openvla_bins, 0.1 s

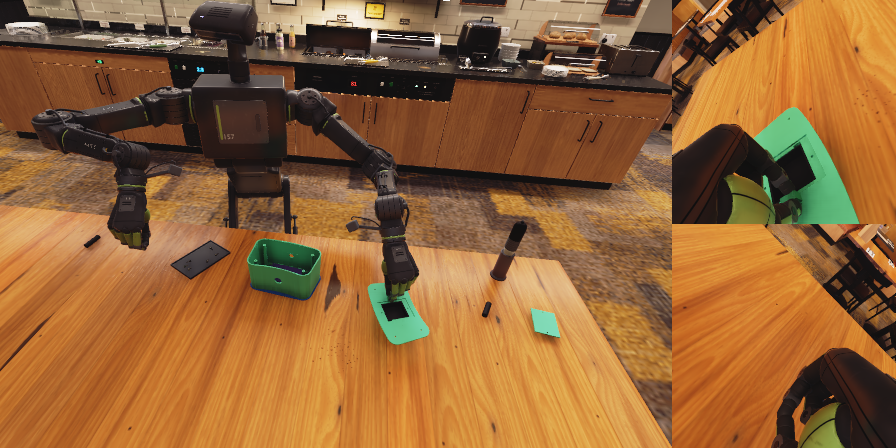R -477 57 878, -5 80 60, 9 60 -80, 0, tips 16 42 107, 19 50 108, 6 44 67, -10 42 59, -22 40 54. L 140 181 896, -3 83 55, -26 -54 80, 0, tips 15 -38 124, 16 -56 125, 6 -45 63, -10 -43 56, -22 -41 51. Base. Camera 748, 5 -80 -59

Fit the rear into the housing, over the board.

128 128 128 128 128 128 0 128 128 128 128 128 128 128 128 128 128 128 128 128 128 128 122 118 124 128 139 137 1 128 128 128 128 128 128 128 128 128 128 128 128 128 128 128 128 128 128
